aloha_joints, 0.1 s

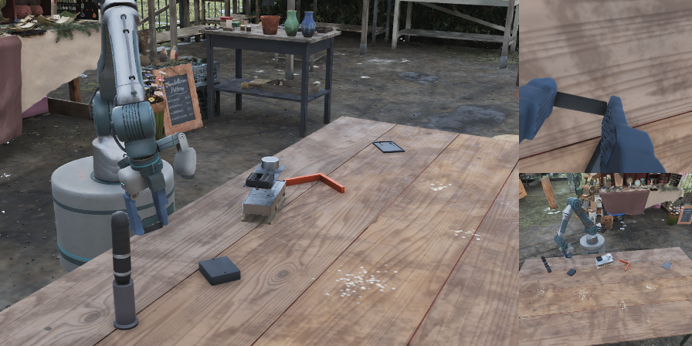R joints 44 21 120 15 49 -29, 363 -255 103, 2 24 -97, 43 87 23, 47. Torso joints 77. Base. Camera 1200 -1309 703, -45 82 -34, 87 49 1
[0.768, 0.364, 2.087, 0.256, 0.853, -0.504, 0.52, 0.077, 0.000, 0.000, 0.000]

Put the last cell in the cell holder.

[0.668, 0.307, 2.144, 0.280, 0.868, -0.512, 0.43, 0.077, 0.000, 0.000, 0.000]
